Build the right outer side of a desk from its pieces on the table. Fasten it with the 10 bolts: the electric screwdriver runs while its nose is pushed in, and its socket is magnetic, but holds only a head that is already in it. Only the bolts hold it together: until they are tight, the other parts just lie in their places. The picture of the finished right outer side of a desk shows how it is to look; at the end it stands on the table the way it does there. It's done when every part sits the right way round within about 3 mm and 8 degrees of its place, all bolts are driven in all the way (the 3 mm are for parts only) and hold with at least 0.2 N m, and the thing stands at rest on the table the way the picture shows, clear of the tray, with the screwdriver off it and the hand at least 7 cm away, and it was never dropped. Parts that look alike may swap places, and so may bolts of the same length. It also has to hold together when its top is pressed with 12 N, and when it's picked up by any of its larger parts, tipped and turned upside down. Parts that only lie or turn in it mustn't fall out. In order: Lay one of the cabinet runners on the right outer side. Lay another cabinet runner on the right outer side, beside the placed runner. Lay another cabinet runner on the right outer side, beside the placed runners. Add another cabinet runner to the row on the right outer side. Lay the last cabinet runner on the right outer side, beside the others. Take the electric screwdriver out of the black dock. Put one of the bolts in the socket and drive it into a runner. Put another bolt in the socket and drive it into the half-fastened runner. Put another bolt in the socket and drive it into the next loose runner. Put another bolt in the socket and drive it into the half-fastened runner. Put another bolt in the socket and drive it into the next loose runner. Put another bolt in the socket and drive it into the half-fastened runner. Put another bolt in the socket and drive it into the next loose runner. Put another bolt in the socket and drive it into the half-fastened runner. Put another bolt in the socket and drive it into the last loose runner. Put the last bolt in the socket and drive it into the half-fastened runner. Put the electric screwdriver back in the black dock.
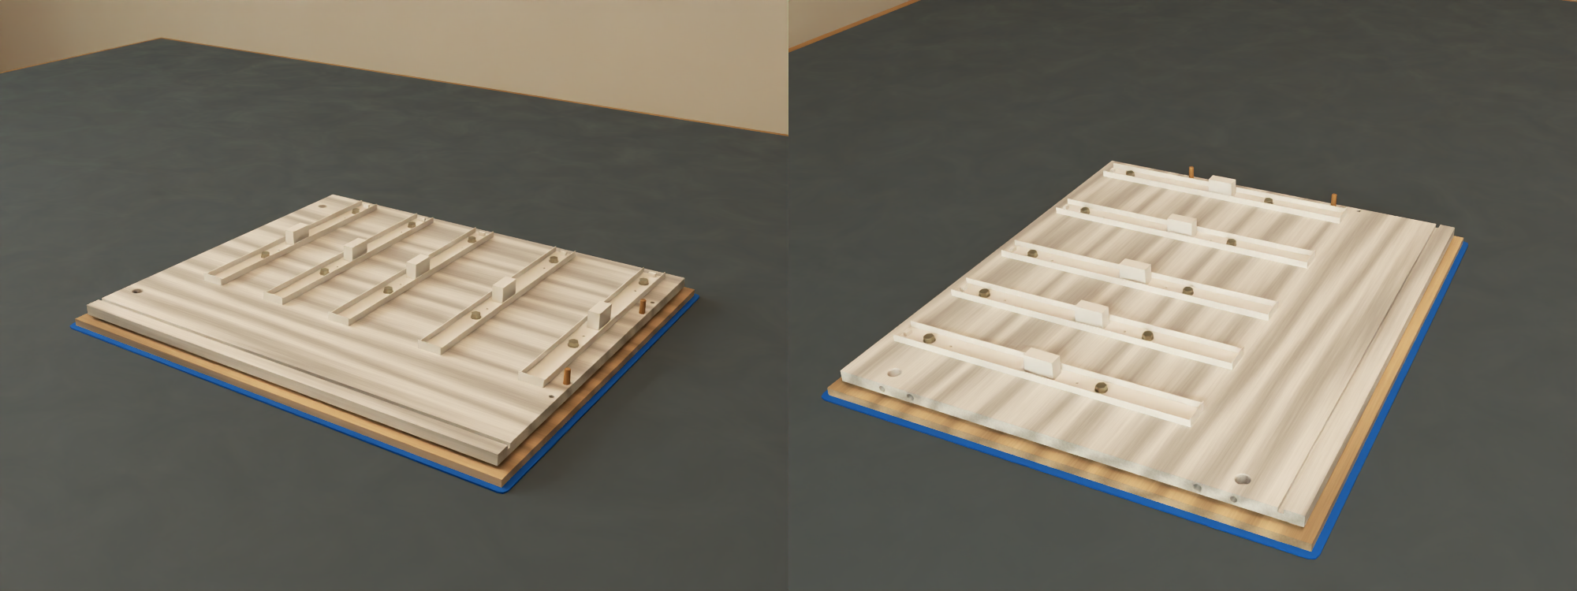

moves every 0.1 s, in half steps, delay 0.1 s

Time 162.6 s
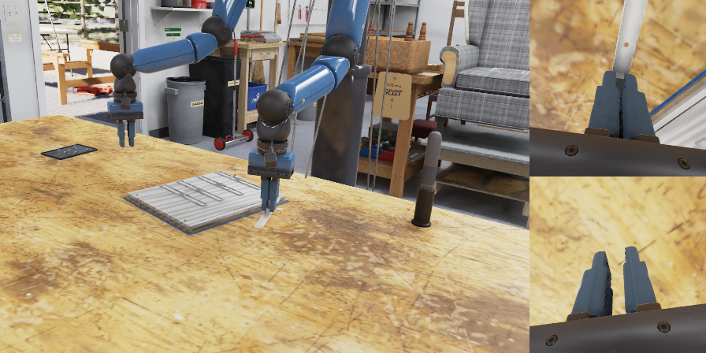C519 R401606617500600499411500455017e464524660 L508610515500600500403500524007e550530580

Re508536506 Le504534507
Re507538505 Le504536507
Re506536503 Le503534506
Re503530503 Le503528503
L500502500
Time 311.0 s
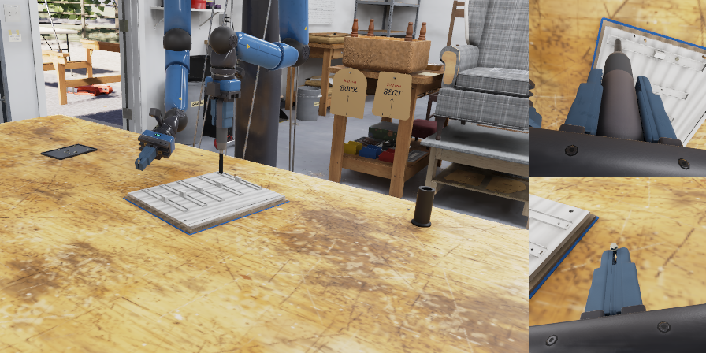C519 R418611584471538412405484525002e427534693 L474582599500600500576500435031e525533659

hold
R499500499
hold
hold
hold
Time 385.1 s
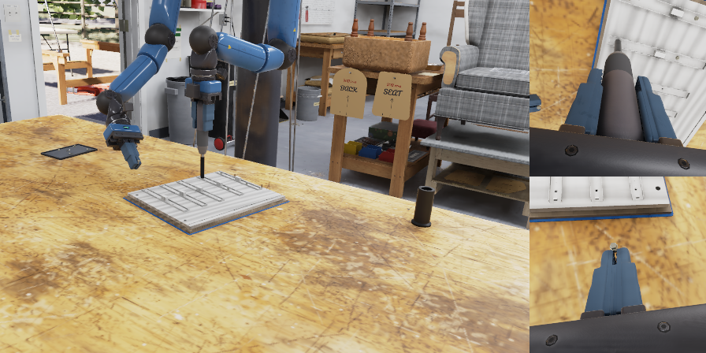C519 R416610583547563437432480429002e415530681 L462582586500600500575500434031e514535646

L500512500
hold
hold
hold
hold
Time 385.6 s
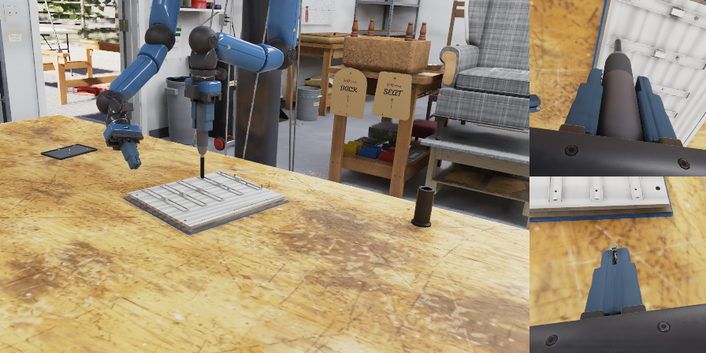C519 R416610583547563437432480429002e415530682 L462582586500600500575500434031e514535646

hold
R500500500
hold
L501510501
hold
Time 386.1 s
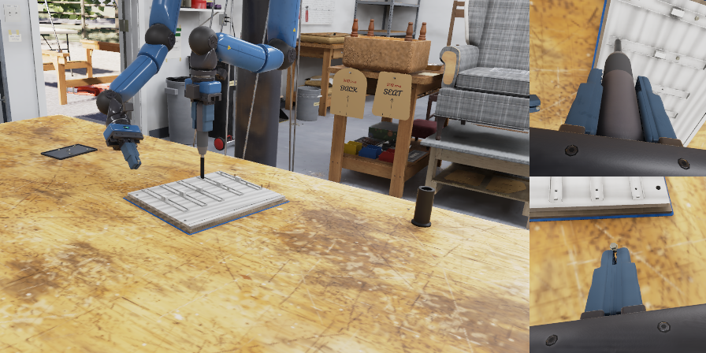C519 R416610583547563438432480429002e415530682 L462583586500600500575500434031e514535646

hold
hold
hold
hold
hold
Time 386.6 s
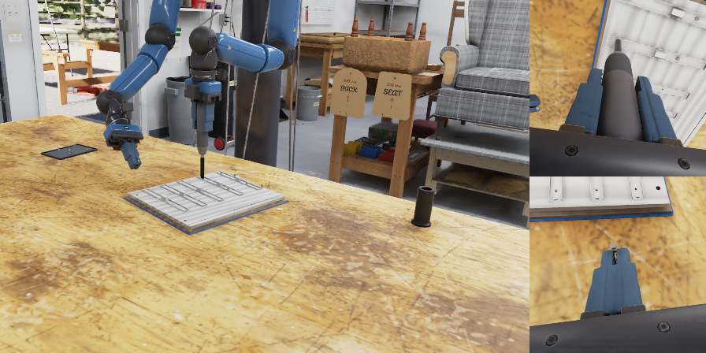C519 R416610583547563438432480429002e415530682 L462583586500600500575500434031e514535646

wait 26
L501506501
L500502500
L500498500
L500490500
L499480501499502501500
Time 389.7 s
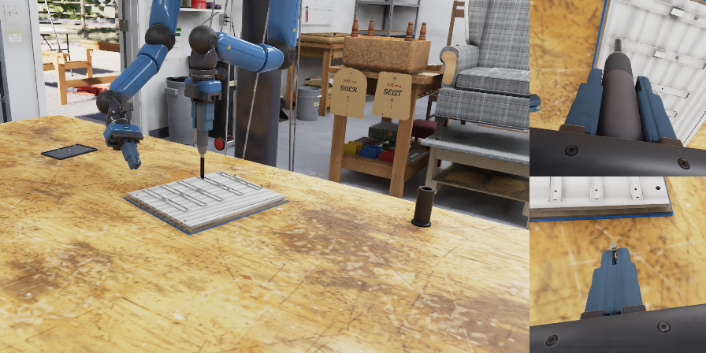C519 R416610583547563438432480429002e415530682 L462582586500600500575500434031e514535646

L490468504496502504500
L473462509490504512500
L453464514482506522500
L433466519473510530500
L423470520469512534500
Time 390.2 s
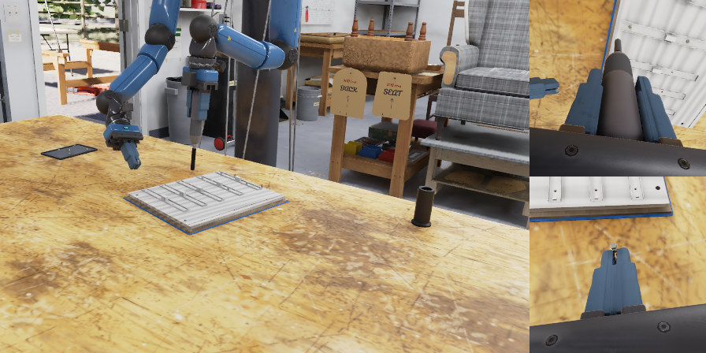C519 R416610583547563438432480429002e415530682 L454574588487599490573502431031e518535650

L424478518470512533500
L432486514476510527500
L450496508482506519500
L469504502488502511500
L485508498494502505500
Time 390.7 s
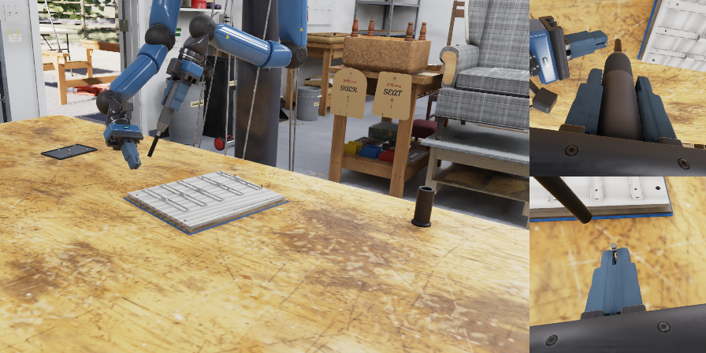C519 R416610583547563438432480429002e415530682 L436570592463588471566503425031e524534653

L494506497
hold
hold
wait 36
L500498503
L495498507500500503500
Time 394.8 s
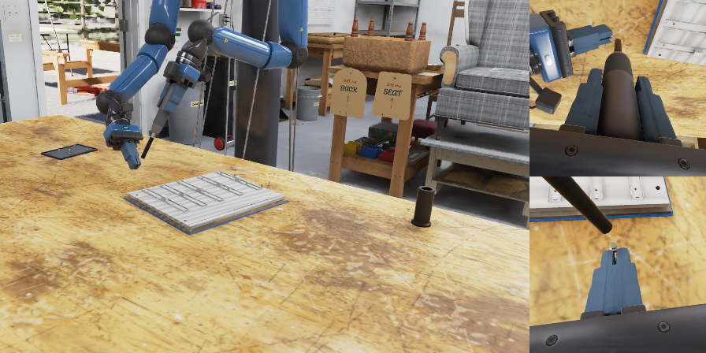C519 R416610583547563438432480429002e415530682 L435572592461587470565502424031e524534653

L490498515
L491502514
R500498500 L494506505
L497506500
R500500500 L500506500
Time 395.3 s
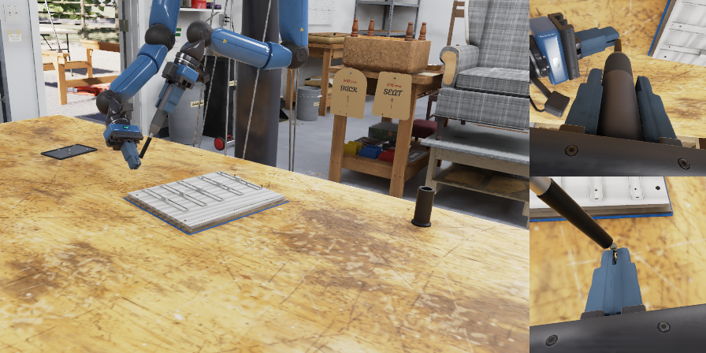C519 R416610583547563438432480429002e415530682 L433573594461587470565503424031e524534652

L500506500
L497504500
L496500498499498501500
L497498497
R501496501 L496498496501500499500
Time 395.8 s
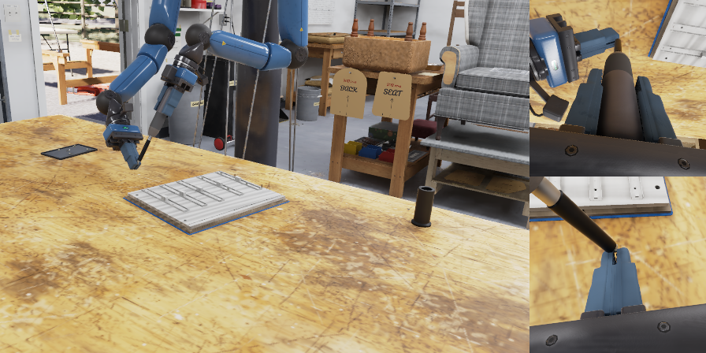C519 R416611583546563438432480429002e415530682 L432574594461586469566503425031e524534652

L493496493504502499500
L486492485509502492500
L478486477516502485500
L473484471521502481500
L470486471521502481500
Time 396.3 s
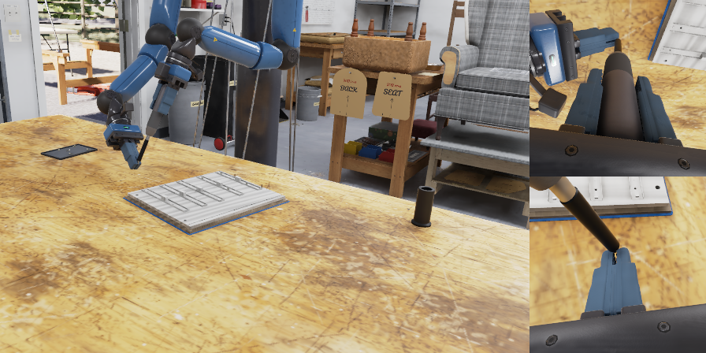C519 R416610583546563437432479430002e415531682 L429572590469593479565504424031e509535643

L477490475522480488500
L486492485523450498500
L495494494518434505500
L500496500514430506500
L501496501512430508500
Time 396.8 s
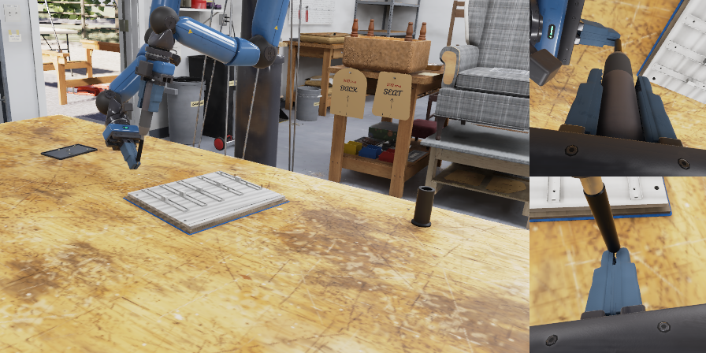C519 R416610583546563438432480429002e415530682 L425570585481598491589513456031e499533636

L500498500514430509500
L499498499514430509500
L499498499512430508500
L499498499512436508500
L497496497510442507500
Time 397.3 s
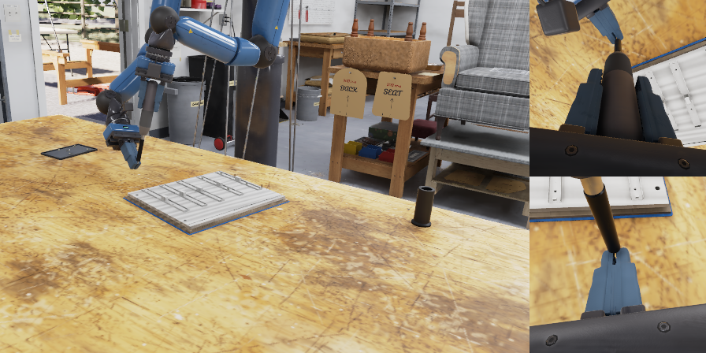C519 R416610583547563438432480429001e415530682 L425570585481598491595520522031e499533636

L497496497505462506500
hold
hold
L499498499497500503500
hold
hold
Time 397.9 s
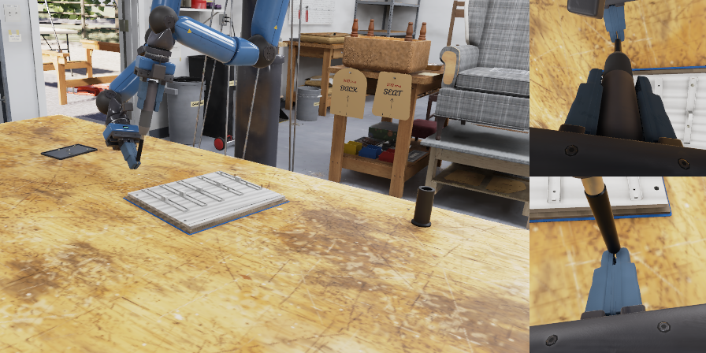C519 R416610583546563437432480429001e415530682 L425570585482598492587520545031e498533635

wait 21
R501500501500500500514
R501500501500500500513 L500498500
L503498503
L504496504
R500500503
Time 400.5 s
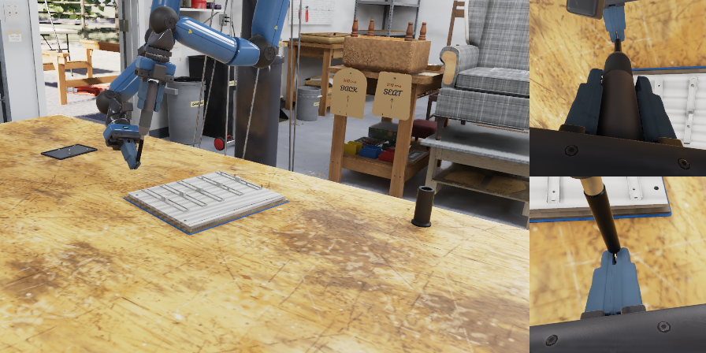C519 R416610583546563438432480429014e415530682 L425570585481598491587522544031e499533636

R499502501 L503494503
R496506501500498500495 L503490503
R486506508500496506500 L506484500
R474506522502496514500 L509482497499502499500
R458502537503492524500 L520482492500508497500
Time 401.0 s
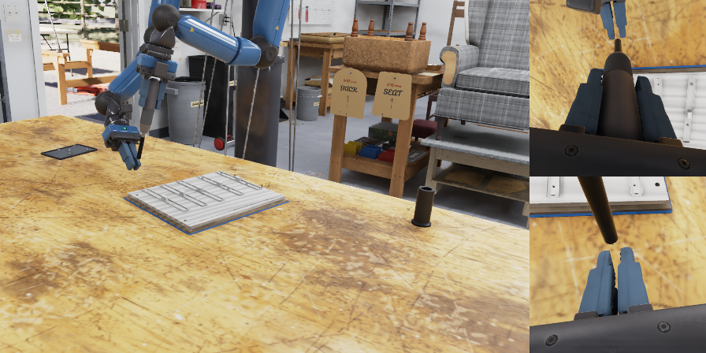C519 R414612584545564438434478428009e414531683 L426568585481598490587522544031e500533636

R442496549503486533500 L530484486499514496500
R430492560504482540500 L539490477497522494500
R422490566507480543500 L549498468497528491500
R420488569508478544500 L558506460499532490500
R417488569510478543500 L563510456499534490500
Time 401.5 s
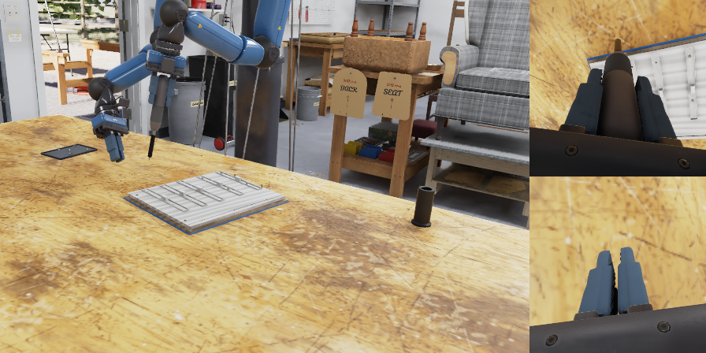C519 R396610600529580448456462418009e418534695 L436566579484599493595517525031e502533634

R417492569513476543500 L564512454499536490500
R418498568513474543500 L564512454499538490500
R418504570514474542500 L564510454499538490500
R418510570515474540500 L564510454499536490500
R417514569518474540500 L563510456500536489500
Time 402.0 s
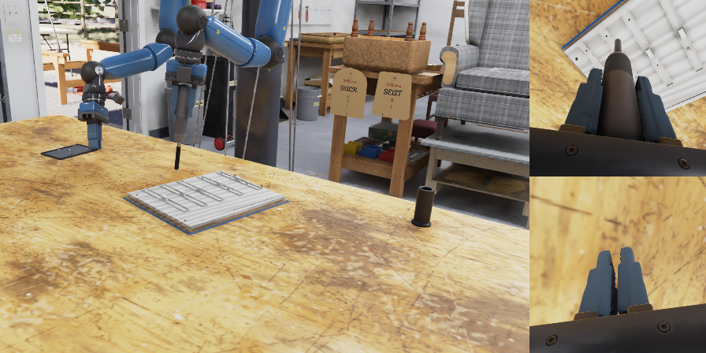C519 R373609619505592462493463408009e420534701 L454570566491600497599508490031e503533630

R415516570520474539500 L563512456502536490500
R417518569521474538500 L555514460502532493500
R418518568523472536500 L547512468500528494500
R427514562523474533500 L535510476500522494500
R436510554520478528500 L526508484502514496500
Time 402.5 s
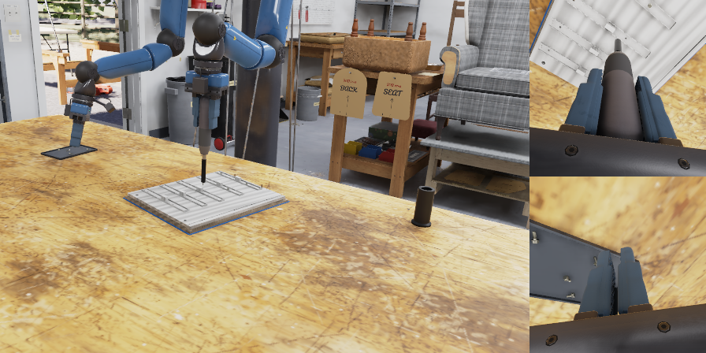C519 R351614639480596479527485405009e420534702 L469574555498600500592501461031e504531625

R452508542516484520500 L514506492501508499500
R466506528512490513500 L504504496500504500500
R483502513507496507500
hold
hold
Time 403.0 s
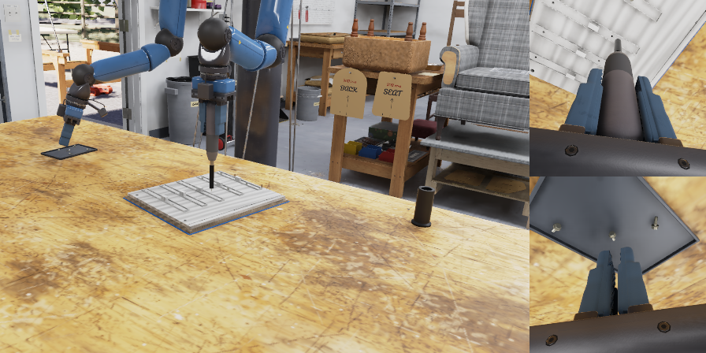C519 R341615647469594487538500407009e419534702 L472576553499600500590501456031e504531624

R501500501
hold
hold
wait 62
R500502500 L500498503
R499506501 L497500503
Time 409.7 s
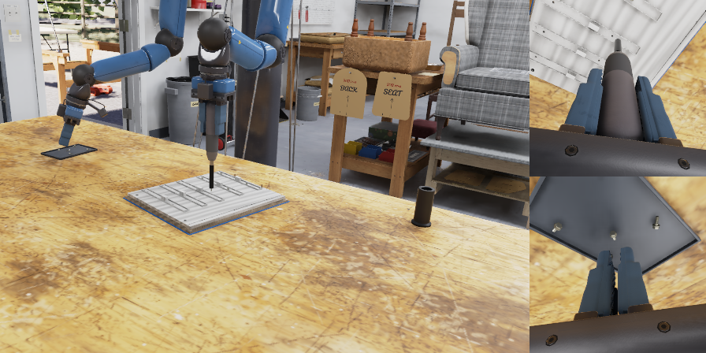C519 R341616647468594487538500407009e419534702 L471576553499600500590501456031e504531624

R499508501 L494504505
R499510499501498501500 L491506508
R499512499 L491508508
R500512500 L494508505
R500510500 L497508503
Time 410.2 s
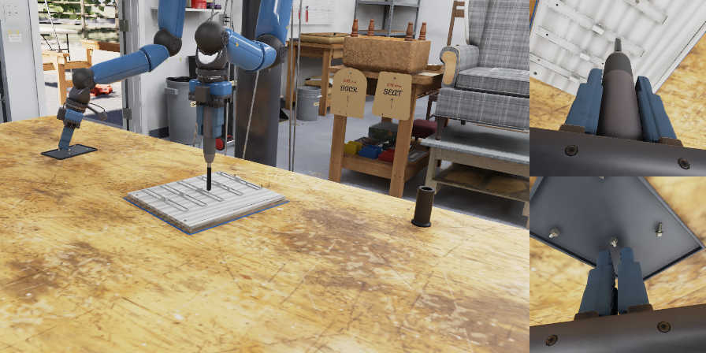C519 R341619647468594487539501408009e417534701 L469579554499600500590501456031e504532625

R500508500 L499506501
R500506500 L500504503
L501504501
hold
L500500500
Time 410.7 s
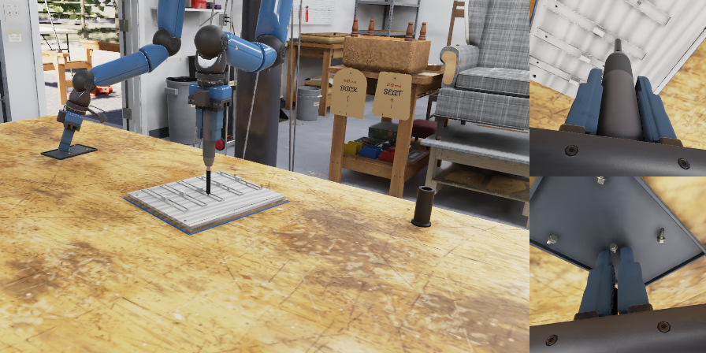C519 R341620647468594487539501408009e417534700 L469581554499600500590501456031e504532626

R501502501500500500503
R501502501500500500503
R501502501500500500503
R500502500500500500503
R500502500500500500503
R500502500500500500495
hold
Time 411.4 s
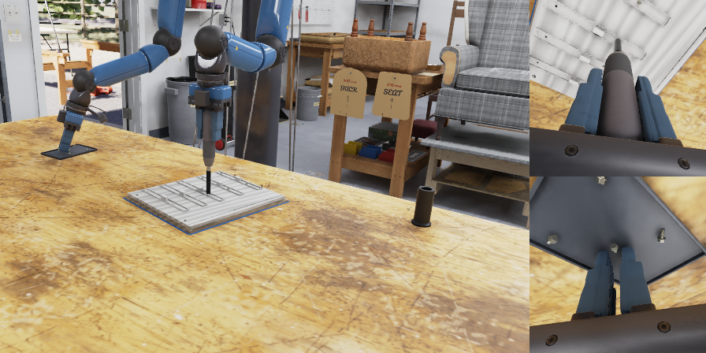C519 R341620647468594487538501408008e417534701 L469581554499600500590501456031e504532626

hold
R500502503500500500495
hold
R500502500
R500502500
hold
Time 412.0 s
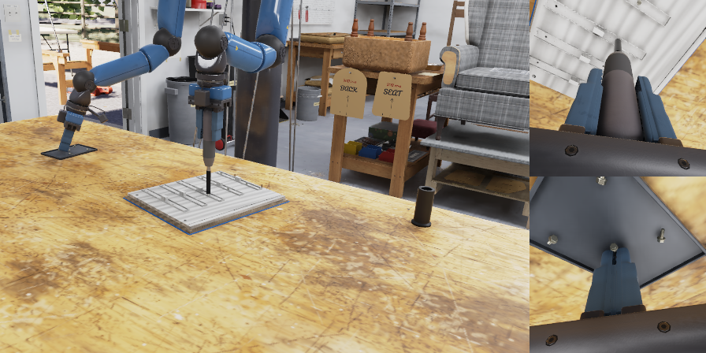C519 R341620647468594487538501408002e417534701 L469581554499600500590501456031e504532626

hold
hold
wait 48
R500498500 L499500499
R500492500
R503486497499502499500 L500500500
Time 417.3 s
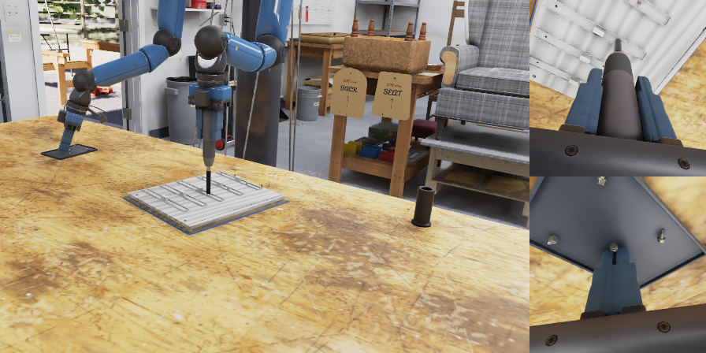C519 R341620647468594487538501408002e417534701 L469581554500600501590501456031e504532625

R509482492496504496500 L503500500
R520480484492508494500 L503500503
R532482476486514491500
R542486466482518487500 L498500504
R551490458478522482500
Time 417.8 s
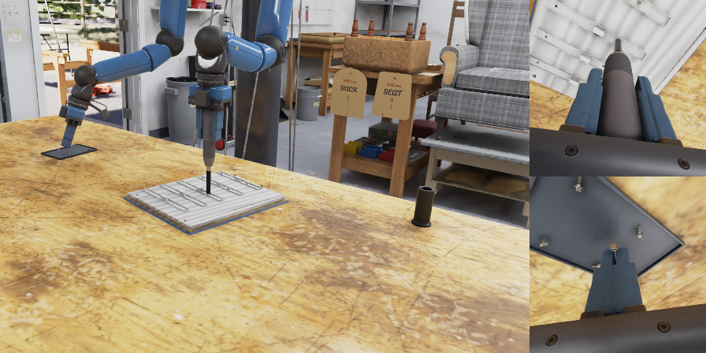C519 R346615642472594482530491405002e420535703 L469581555499600500590501456031e504532626

R558496451474526478500 L496502501
R564498449474528475500 L496502498
R566498447473528473500 L499502496
R564498446474528472500 L502502496
R564498446476528471500 L504502496
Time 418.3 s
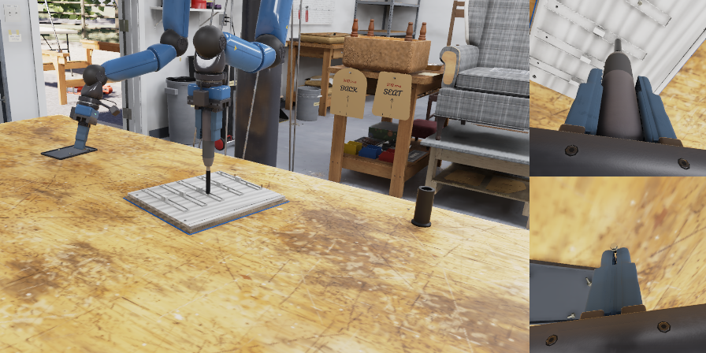C519 R363614628486592465500464407002e423535705 L469581554500600501590501456031e504531625

R567498446477526469500 L504502499
R567498446477526469500 L501502501
R566496447479526468500 L500506503
R567496449480526467500 L500508503
R566496447482526465500 L500510500
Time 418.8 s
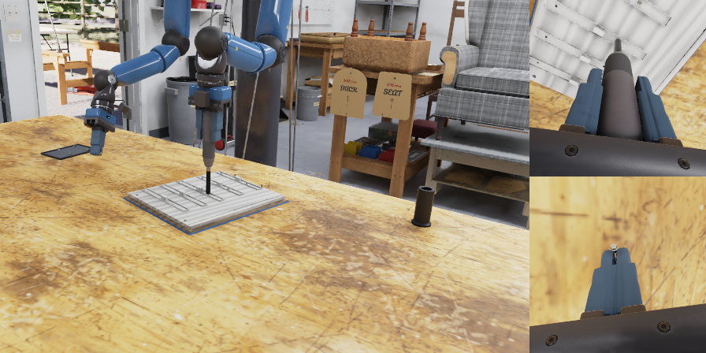C519 R381613613500585448465451420002e424535705 L469581555499600500590501456031e504532626

R564494446480524464500 L500510500
R564494446482522463500 L500510500
R566496447483522464500
R564496449484522463500
R564496449486520461500 L501510501
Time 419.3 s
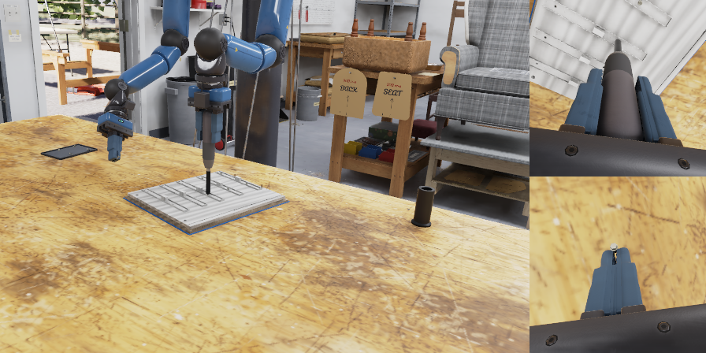C519 R399612599513573433432457440002e423535702 L469582555499600500590500456031e504532626

R561494449487518463500
R553494454489516467500 L500510500
R544494459491512473500 L500512500
R534496469495508480500
R522496477496504487500
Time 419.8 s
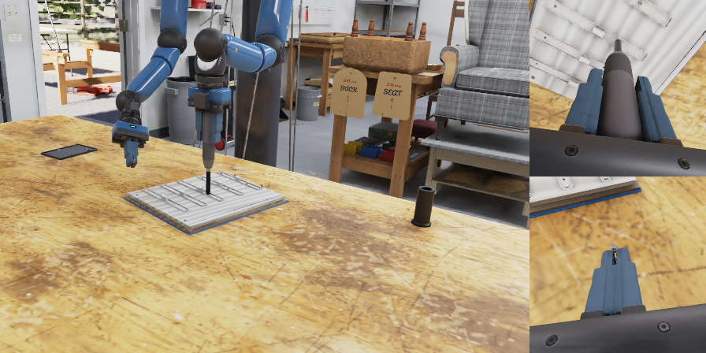C519 R414611586523559423414476456002e422534695 L469582555500600500590500456031e504532626

R513498485496502493500 L501512501
R506500492
R502500496 L501514501
hold
hold
